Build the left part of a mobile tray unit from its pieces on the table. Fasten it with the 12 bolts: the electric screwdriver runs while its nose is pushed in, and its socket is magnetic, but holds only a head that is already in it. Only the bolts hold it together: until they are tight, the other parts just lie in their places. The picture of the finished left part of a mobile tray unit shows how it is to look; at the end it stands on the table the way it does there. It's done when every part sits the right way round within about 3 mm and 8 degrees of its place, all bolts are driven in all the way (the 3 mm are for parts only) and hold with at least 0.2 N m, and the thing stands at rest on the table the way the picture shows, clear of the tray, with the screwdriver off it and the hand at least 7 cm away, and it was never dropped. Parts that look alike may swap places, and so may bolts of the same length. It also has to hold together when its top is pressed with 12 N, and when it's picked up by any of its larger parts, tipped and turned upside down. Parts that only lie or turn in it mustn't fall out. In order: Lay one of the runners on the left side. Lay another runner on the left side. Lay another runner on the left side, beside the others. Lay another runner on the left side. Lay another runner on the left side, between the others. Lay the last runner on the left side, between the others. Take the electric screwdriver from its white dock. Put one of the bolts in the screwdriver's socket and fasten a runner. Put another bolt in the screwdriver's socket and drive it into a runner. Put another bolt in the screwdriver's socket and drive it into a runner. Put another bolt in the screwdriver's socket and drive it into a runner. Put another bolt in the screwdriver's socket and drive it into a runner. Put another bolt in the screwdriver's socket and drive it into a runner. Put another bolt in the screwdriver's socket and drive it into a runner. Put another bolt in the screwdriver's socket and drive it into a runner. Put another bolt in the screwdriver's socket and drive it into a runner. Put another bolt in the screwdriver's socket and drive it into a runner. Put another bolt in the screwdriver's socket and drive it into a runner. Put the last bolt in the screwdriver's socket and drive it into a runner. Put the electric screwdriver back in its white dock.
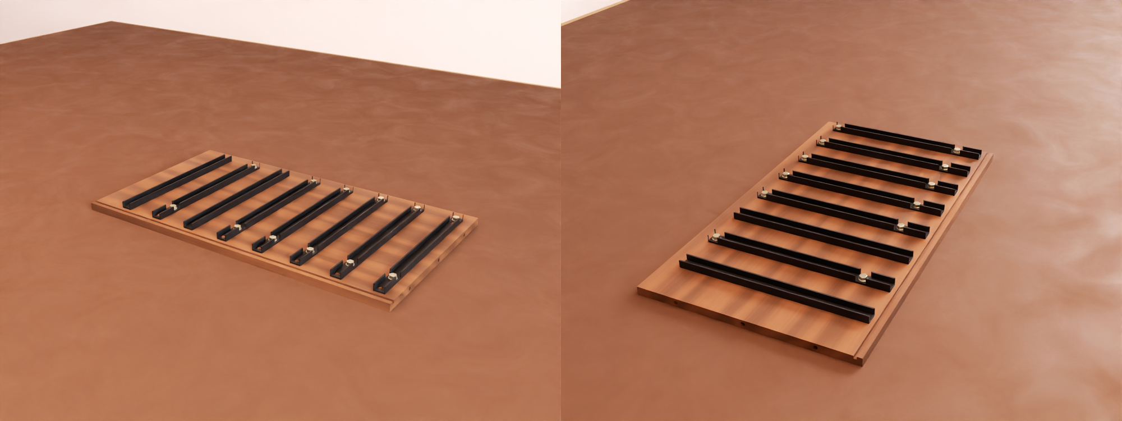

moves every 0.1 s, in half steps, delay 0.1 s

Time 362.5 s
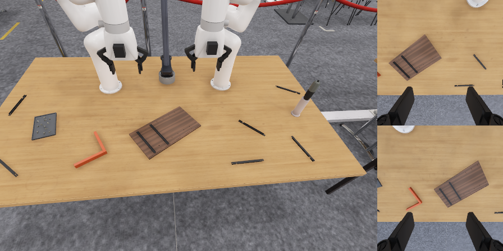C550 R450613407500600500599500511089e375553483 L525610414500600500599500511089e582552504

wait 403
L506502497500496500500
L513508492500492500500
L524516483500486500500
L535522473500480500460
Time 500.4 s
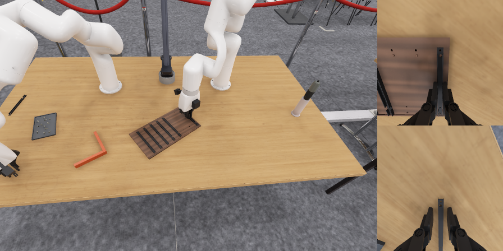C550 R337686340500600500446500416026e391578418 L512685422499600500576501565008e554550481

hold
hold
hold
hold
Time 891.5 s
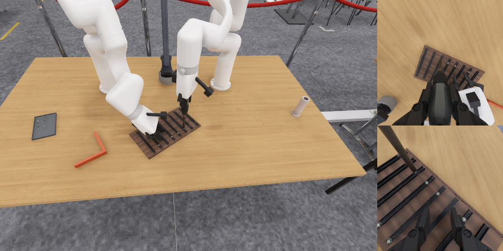C550 R480682387560580495491500400039e417556449 L506641399500600501457501410029e556549488

hold
hold
hold
hold
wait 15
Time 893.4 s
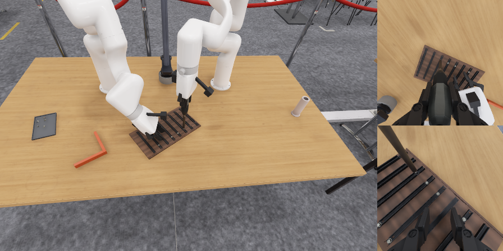C550 R480682387560580495491500400039e417556449 L506641399500600501457501410029e556549488

hold
hold
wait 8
R500502500 L500500500
R500504500 L502504500
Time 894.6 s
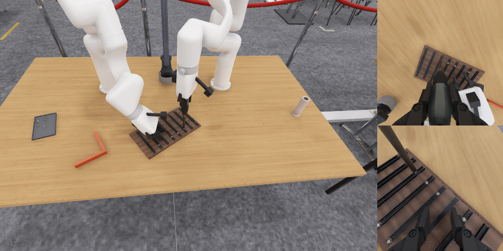C550 R480682387560580495491500400039e417557449 L506641399500600501457501410029e556549488

R500506500 L502508500
R500506500 L502508498
R498508500
R498508502 L500502500
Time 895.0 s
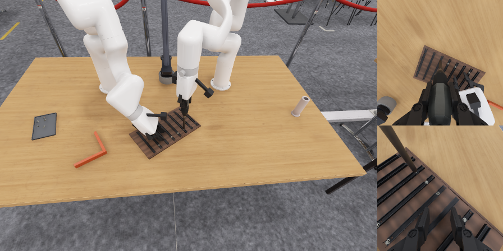C550 R480683387560580494492500400039e418557448 L507642399500600501457501410029e556549487

R499510504 L500502500
R499510504500500502500
hold
hold
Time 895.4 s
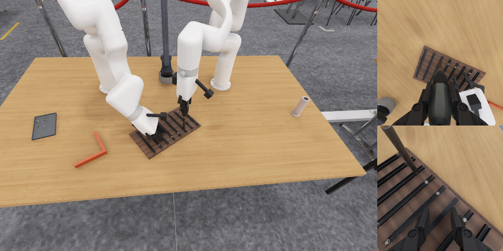C550 R480683387560580495492500400039e418557448 L507643399500600501457501410029e556549487

hold
hold
hold
hold
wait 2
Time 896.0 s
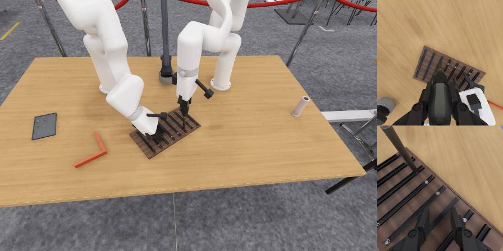C550 R480683387560580495492500400039e418557448 L507643399500600501457501410029e556549487

hold
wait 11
L500502502
L502508504
L503512506
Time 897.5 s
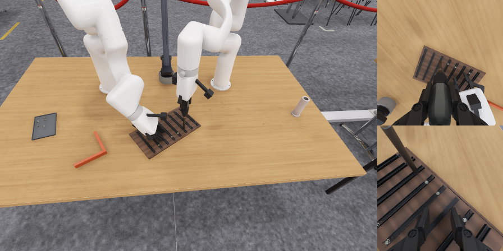C550 R480683387560580495492500400039e418557448 L507643399500600501457501410029e556549488

L505514505
L504516503
hold
L502514504
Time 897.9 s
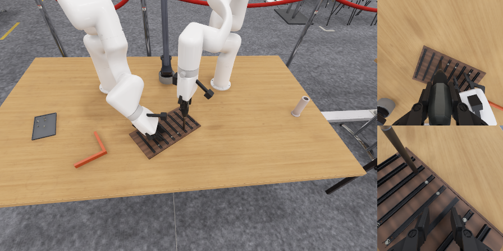C550 R480683387560580495492500400039e418557448 L507644399499600501457500410029e556549488

L502514504502500498500
hold
L503512506
hold
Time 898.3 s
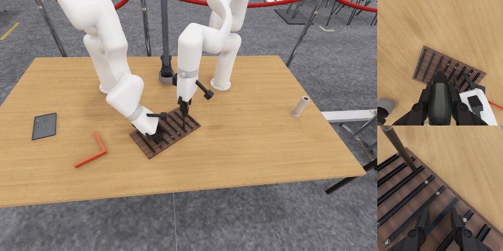C550 R480683387560580495492500400039e418557448 L507644399500600501457501410029e556549487

hold
L502512504
hold
L502514504
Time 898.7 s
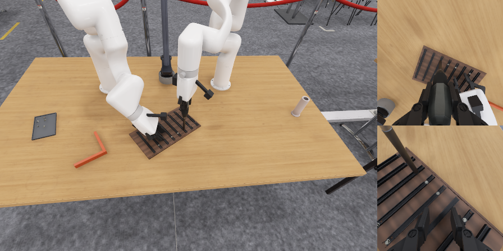C550 R480683387560580495492500400039e418557448 L507644399500600501457501410029e556549487

hold
L502514504
hold
L504514503
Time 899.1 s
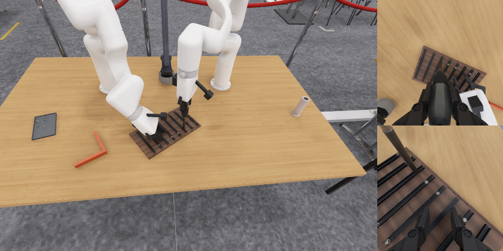C550 R480683387560580495492500400039e418557448 L507645399500600501457501410029e556549487

hold
hold
hold
hold
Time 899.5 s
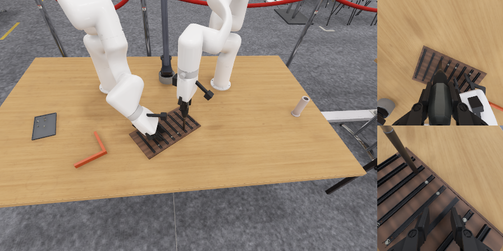C550 R480683387560580495492500400039e418557448 L507645399499600501457501410029e556549487

hold
hold
hold
hold
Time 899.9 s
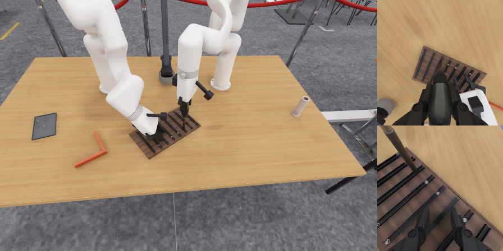C550 R480683387560580495492500400039e418557448 L507645399499600501457501410029e556549487

hold
hold
hold
hold
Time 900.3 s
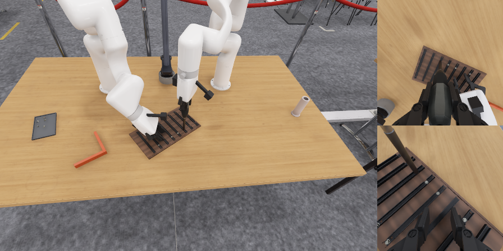C550 R480683387560580495492500400039e418557448 L507645399500600501457501410029e556549487

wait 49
L502506504
L502498502
L500486500
L500474498
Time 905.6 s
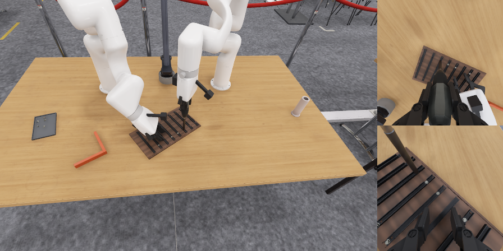C550 R480683387560580495492500400039e418557448 L507644399500600501457501410029e556549487

R499508504 L495458491502504498500
R497506506 L492452481500510500500
R497496506 L486458472500518500500
R495484509 L483460460500524500500
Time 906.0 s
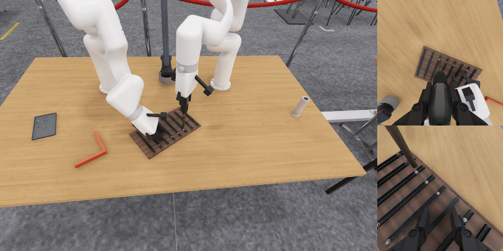C550 R480683388560580495492500400039e417557449 L505635396500600501450501413029e556549486

R491464507496498501500 L476462451500530500500
R483448512494496503500 L469462445500534500500
R471442528495494507500 L461464447500536500500
R461438545491490509500 L459466451500536500500
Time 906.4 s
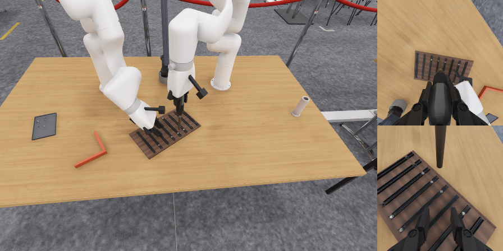C550 R476674391558581494494496400039e411552459 L499628385501600502431502427029e555552474

R451440559489488511500 L455466459500538500500
R446438565487486512472 L447464466498538500500
R442438568487484512500 L443468477498536502500
R440438570490484513500 L440470485500536502500
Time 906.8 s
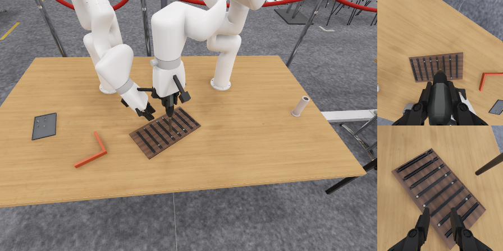C550 R465661404552585491504487401032e397549483 L489621378501600501414501449029e552556463

R438438568488484514500 L435470494500538500500
R438442566490484513500 L432468503500536500500
R434442565490482515500 L430470507500536500500
R431440563490482515500 L435476510500534500500
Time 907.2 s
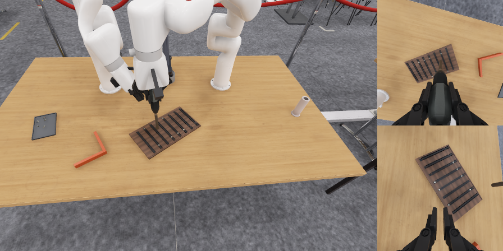C550 R452648418545588488517479404011e383562516 L475615378501600501404501473029e545562455

R427444562490482515500 L443486515500530500500
R425448558492484515500 L457492513500522500500
R418450555494484517500 L473502509500514500500
R410452554494482517500e512606561 L484506504500508500500
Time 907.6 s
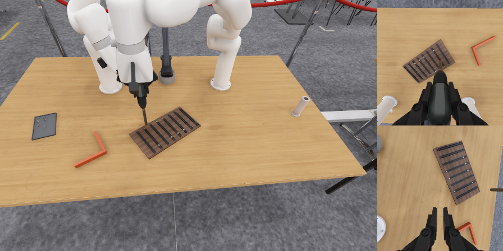C550 R436637431537592486530473409011e378589540 L465614380502600501400502491029e540566452

R405454546494482517500 L492504501
R406462536494482517500 L498504500
R400472525494482517500
R395486513494482517500
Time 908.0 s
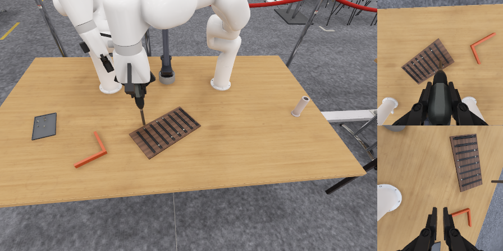C550 R416629439530594483544471415011e381606547 L464615381502600501400502492029e540566452

R395500497494482519500e512498502
R399512485494482519500
R400526474496482519500
R405534468494484519500
